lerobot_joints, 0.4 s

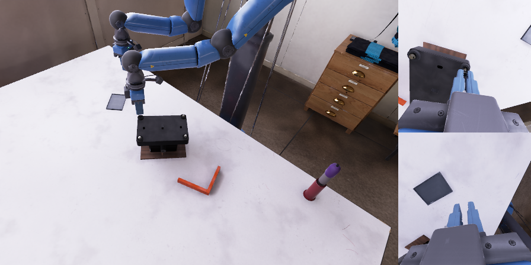R joints 30 -4 105 0 -102 39, 367 -380 147, 0 0 -100, -93 -36 0, 15. L joints -36 33 54 0 -87 0, 517 -106 145, 0 1 -100, -59 -81 -1, 7. Torso joints 804. Base. Camera 935 494 835, -54 -38 -75, -65 75 9
{"right_j1.pos": 29.8, "right_j2.pos": -4.0, "right_j3.pos": 105.4, "right_j4.pos": -0.1, "right_j5.pos": -101.5, "right_j6.pos": 39.1, "right_grip.pos": 16, "left_j1.pos": -36.5, "left_j2.pos": 32.7, "left_j3.pos": 54.2, "left_j4.pos": -0.2, "left_j5.pos": -87.0, "left_j6.pos": 0.4, "left_grip.pos": 7, "t1.pos": 803.8, "forward.pos": 0.0, "left.pos": 0.0, "turn_left.pos": 0.0}

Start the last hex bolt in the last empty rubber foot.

{"right_j1.pos": 29.8, "right_j2.pos": -3.9, "right_j3.pos": 105.4, "right_j4.pos": -0.1, "right_j5.pos": -101.5, "right_j6.pos": 39.1, "right_grip.pos": 16, "left_j1.pos": -36.5, "left_j2.pos": 32.0, "left_j3.pos": 53.5, "left_j4.pos": -0.2, "left_j5.pos": -85.5, "left_j6.pos": 2.9, "left_grip.pos": 0, "t1.pos": 803.9, "forward.pos": 0.0, "left.pos": -0.1, "turn_left.pos": 0.0}
